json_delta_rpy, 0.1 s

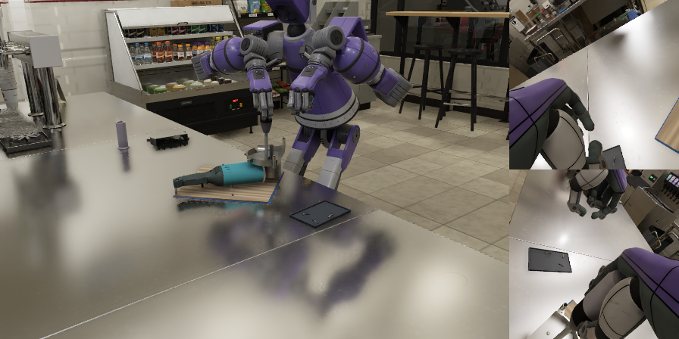R 509 168 233, 1 6 -100, 72 70 5, 29, tips 16 23 124, 24 67 125, 6 67 125, -10 43 55. L 559 330 261, 0 -1 -100, -100 0 0, 7, tips 18 -31 106, 18 -63 108, 6 -43 74, -10 -40 66. Base. Camera 1621 1036 572, -72 -60 -34, -63 78 -2

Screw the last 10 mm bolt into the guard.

{"right": {"position": {"x": 0.0, "y": 0.0, "z": 3.0}, "grip": 0.15, "thumb": {"thumb_x": -1.0, "thumb_y": -0.9, "thumb_z": -0.1}}}
